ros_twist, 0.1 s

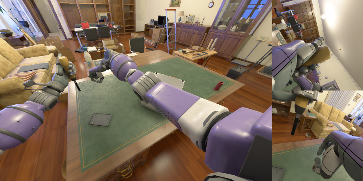R 695 -35 248, -1 21 -98, 73 67 14, 2, tips 18 35 106, 18 59 108, 6 44 74, -10 41 66. L 663 18 417, 8 -93 37, -99 -10 -2, 0, tips 66 -95 79, 21 -32 78, 5 -27 63, -11 -27 54. Base. Head -28 42. Camera 135 -38 618, 66 -35 -67, -47 -88 0

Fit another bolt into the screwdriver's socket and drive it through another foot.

right_twist: {linear: {x: 0.000, y: 0.000, z: 0.000}, angular: {x: 0.00, y: 0.00, z: 0.00}}
right_gripper: {position: 0.001}
right_thumb: {thumb_x: 0.000, thumb_y: 0.000, thumb_z: 0.000}
right_index: {index_x: 0.000, index_y: 0.000, index_z: 0.000}
right_middle: {middle_x: 0.000, middle_y: 0.000, middle_z: 0.000}
right_ring: {ring_x: 0.000, ring_y: 0.000, ring_z: 0.000}
left_twist: {linear: {x: 0.000, y: 0.000, z: 0.000}, angular: {x: 0.00, y: 0.00, z: 0.00}}
left_gripper: {position: 0.000}
left_thumb: {thumb_x: 0.000, thumb_y: 0.000, thumb_z: 0.000}
left_index: {index_x: 0.000, index_y: 0.000, index_z: 0.000}
left_middle: {middle_x: 0.000, middle_y: 0.000, middle_z: 0.000}
left_ring: {ring_x: 0.000, ring_y: 0.000, ring_z: 0.000}
cmd_vel: {linear: {x: 0.011, y: 0.082}, angular: {z: 0.00}}
head: {pan: 0.00, tilt: 0.00}
